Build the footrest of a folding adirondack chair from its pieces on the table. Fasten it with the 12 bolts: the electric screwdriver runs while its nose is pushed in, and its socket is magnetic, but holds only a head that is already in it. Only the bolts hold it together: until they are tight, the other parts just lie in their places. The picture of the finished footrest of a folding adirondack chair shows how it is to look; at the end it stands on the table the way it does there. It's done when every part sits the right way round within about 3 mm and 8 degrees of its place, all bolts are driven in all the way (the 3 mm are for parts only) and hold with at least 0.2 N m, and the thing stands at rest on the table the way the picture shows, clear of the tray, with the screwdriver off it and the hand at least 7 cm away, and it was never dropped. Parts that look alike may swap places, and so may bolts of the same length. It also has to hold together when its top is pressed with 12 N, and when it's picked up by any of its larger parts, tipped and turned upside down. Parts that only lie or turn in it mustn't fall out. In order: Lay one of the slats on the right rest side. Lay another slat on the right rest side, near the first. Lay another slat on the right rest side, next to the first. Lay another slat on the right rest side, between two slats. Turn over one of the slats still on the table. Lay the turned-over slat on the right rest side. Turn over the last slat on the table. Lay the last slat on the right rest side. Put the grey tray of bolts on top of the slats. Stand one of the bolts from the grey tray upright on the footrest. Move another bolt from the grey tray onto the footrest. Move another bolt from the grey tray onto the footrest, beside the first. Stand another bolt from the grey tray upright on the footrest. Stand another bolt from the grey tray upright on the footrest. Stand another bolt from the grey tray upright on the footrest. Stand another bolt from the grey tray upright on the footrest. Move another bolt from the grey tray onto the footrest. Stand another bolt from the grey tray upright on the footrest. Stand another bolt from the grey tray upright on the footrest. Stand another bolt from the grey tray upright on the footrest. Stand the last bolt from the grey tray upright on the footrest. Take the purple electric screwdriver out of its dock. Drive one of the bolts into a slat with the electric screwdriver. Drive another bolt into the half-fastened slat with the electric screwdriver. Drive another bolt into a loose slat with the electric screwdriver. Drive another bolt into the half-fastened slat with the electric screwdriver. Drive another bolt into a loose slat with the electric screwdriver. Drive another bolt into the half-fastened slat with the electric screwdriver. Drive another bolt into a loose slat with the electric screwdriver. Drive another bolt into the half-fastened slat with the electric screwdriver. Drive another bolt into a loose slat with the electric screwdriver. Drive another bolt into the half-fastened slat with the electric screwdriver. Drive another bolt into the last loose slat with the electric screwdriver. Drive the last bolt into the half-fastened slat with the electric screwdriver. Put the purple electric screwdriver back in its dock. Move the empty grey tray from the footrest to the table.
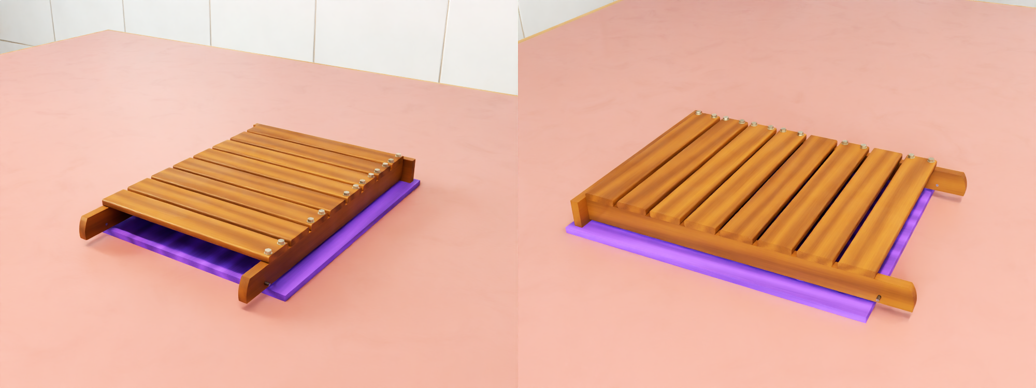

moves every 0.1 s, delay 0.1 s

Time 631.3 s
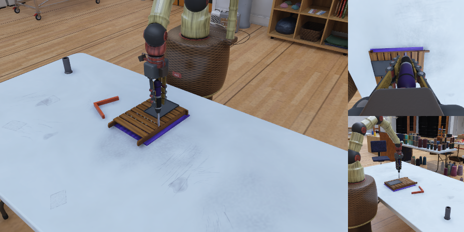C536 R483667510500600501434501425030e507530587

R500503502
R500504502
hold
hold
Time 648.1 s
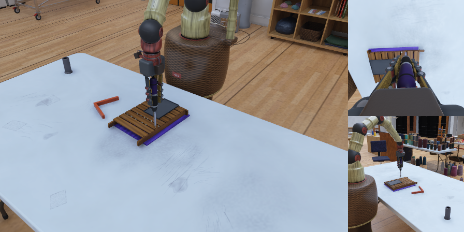C536 R479662506500600501434501425030e506530587

hold
hold
hold
hold
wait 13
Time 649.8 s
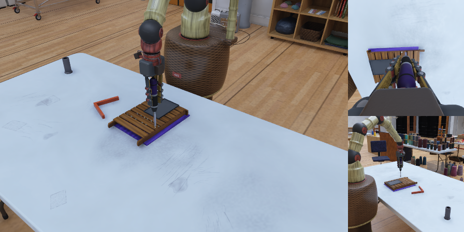C536 R479662505500600501434501425030e506530587

hold
hold
hold
hold
hold
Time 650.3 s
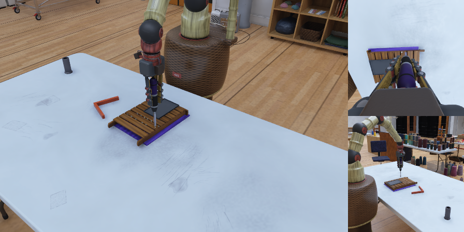C536 R479662505500600501434501425030e506530587

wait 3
R501498502
hold
R501498502
R500498502
R500499502
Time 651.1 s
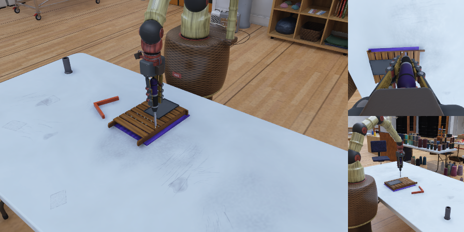C536 R480663506500600501434501425030e506530587

R500500501
R500500501
R500499502
R500499502
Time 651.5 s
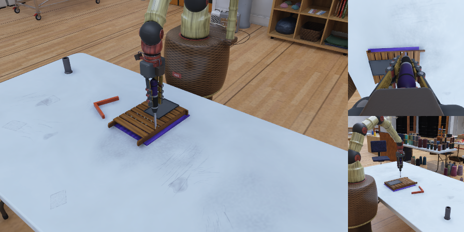C536 R480664506500600501434500425030e506530587

hold
hold
R500497502
hold
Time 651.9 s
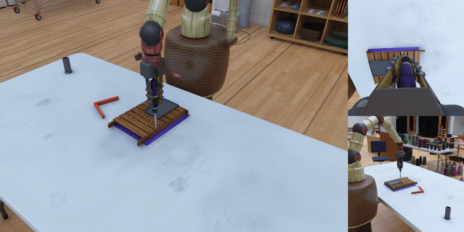C536 R480664506500600501434500425030e506531586

hold
hold
hold
hold
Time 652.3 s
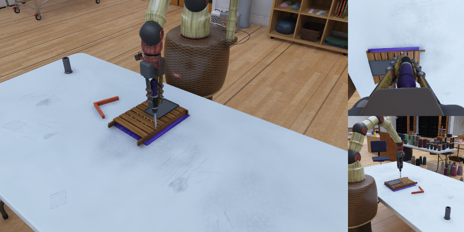C536 R480664506500600501434500425030e506530587

R500499502
R500502502
R500504502
R500504501
R500505502
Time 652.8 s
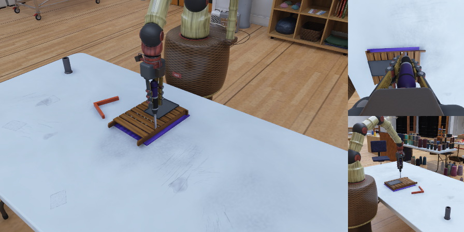C536 R479665506499600501434500425030e506531586

hold
R500503502
R500503502
R500504502
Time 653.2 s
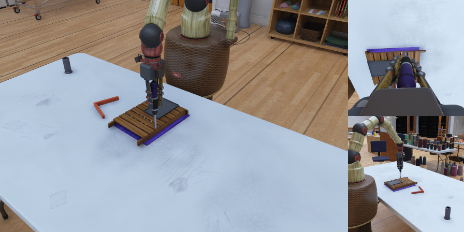C536 R479666506500600501434500425030e506532585

hold
hold
hold
R501504503
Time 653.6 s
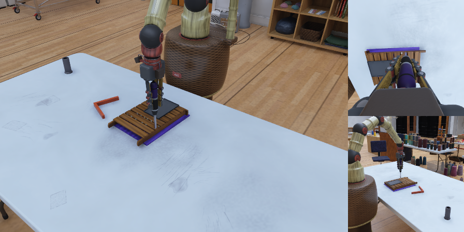C536 R479666506500600501434501425030e506532585

hold
hold
hold
R500504502
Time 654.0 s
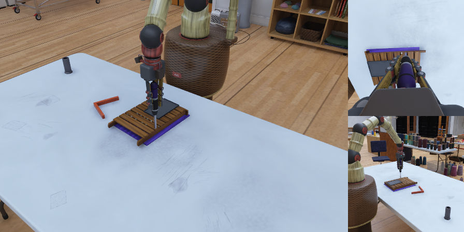C536 R479667506499600501434500425030e506532585

hold
hold
hold
hold
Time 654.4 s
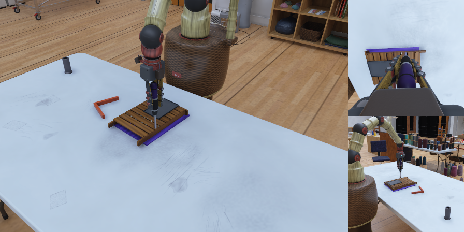C536 R479667506500600501434501425030e506533585

R501504503
hold
hold
R500504502
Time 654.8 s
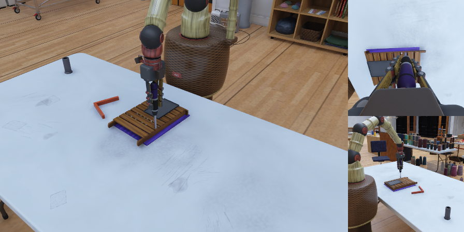C536 R479667506499600501434500425030e506533585

hold
hold
hold
R501504503
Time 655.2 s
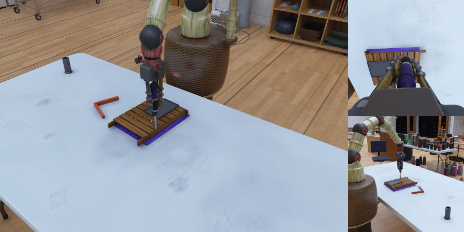C536 R479667506500600501434501425030e506533585

hold
hold
hold
R500504502
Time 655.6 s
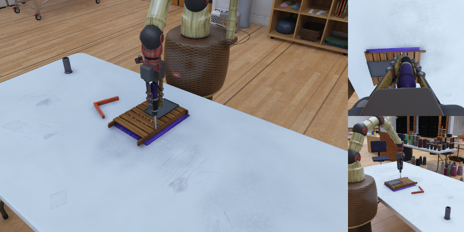C536 R479667506499600501434500425030e506533585

hold
hold
hold
R500504503
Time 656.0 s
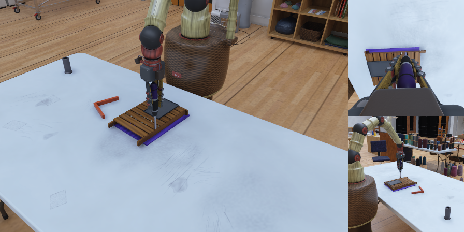C536 R479668506500600501434501425030e506533584

hold
hold
hold
R501504502
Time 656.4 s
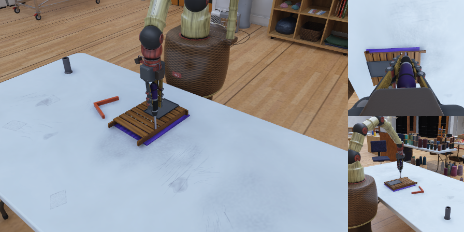C536 R479668506500600501434501425030e505533585

hold
hold
hold
hold
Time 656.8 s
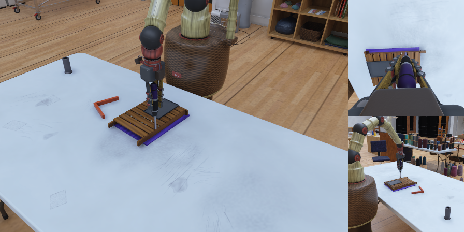C536 R479668506500600501434500425030e506533584

hold
hold
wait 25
R500501503
R501497503
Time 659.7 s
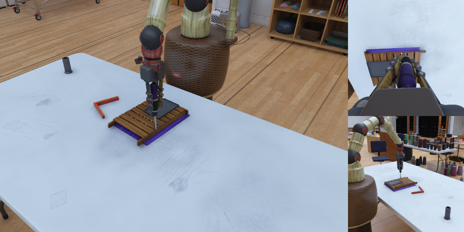C536 R479668505500600501434500425030e506533584

R501494503
R500492503
R500490503
R499487503
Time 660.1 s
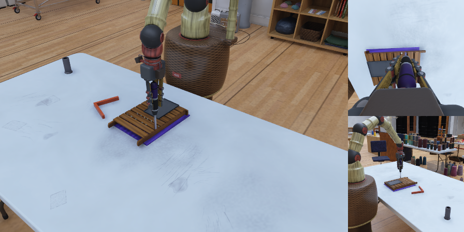C536 R479666506500600500434500425030e506531586

R493490505
R485495509
R479498513
R478498515
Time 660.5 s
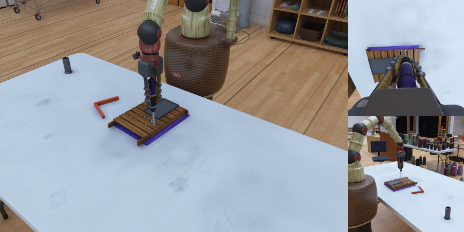C536 R475664508500600501434501425030e503530588

R482498513
R490500509500500501500
R496501504
R499499502
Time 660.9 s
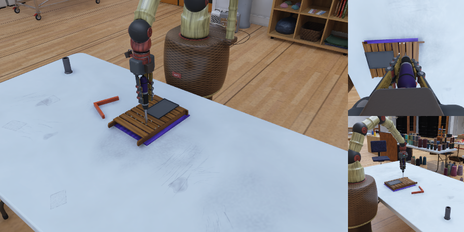C536 R469664512500600501434501425030e501529590

hold
hold
hold
hold
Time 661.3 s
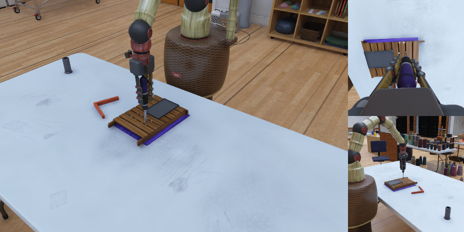C536 R469665513499600501434500425030e501530590

hold
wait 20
R500498501
R500498500
R500499500
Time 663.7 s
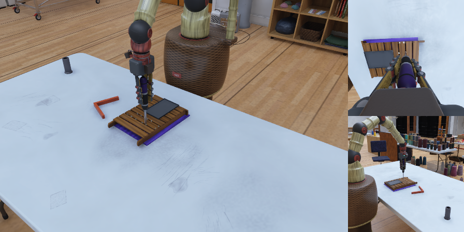C536 R469665513499600501434500425030e501530590

R500500500
R500501501
R500501501
R500501501
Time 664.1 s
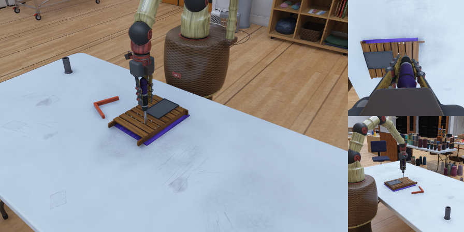C536 R469666512499600501434500425030e501531589

R501501502
R501503502499500500500
R500505502
R500505502
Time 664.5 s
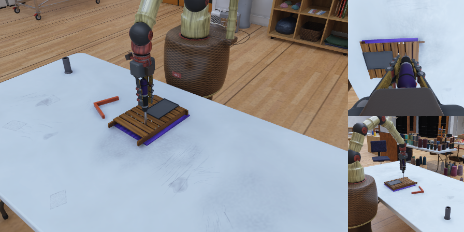C536 R469667512499600501434500425030e501531588

hold
hold
hold
hold
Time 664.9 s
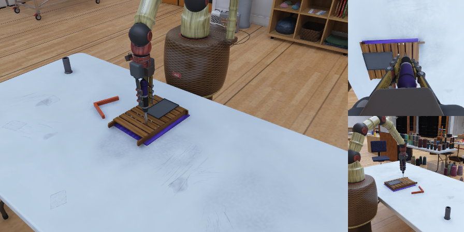C536 R469667512500600500434500425030e501531588

hold
hold
hold
hold
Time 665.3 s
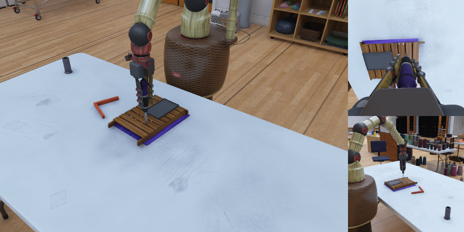C536 R469667512500600500434500425030e501531588

hold
hold
hold
hold
